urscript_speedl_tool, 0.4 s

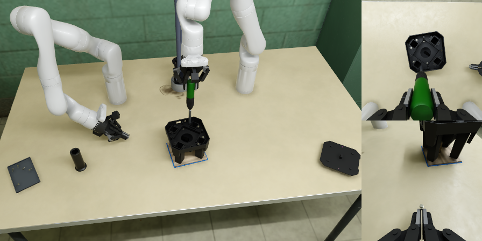R -257 1064 909, 71 70 8, 11 0 -99, 2. L 33 793 927, -1 100 0, -99 -1 -12, 31. Camera 1121, 0 73 68, 100 1 0

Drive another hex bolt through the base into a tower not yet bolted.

speedl(in_tool([0.000, 0.000, 0.000, 0.00, 0.00, 0.00]), a=5) # right
rq_move(254) # right
speedl(in_tool([-0.002, 0.000, -0.008, 0.00, 0.00, 0.00]), a=5) # left
rq_move(193) # left
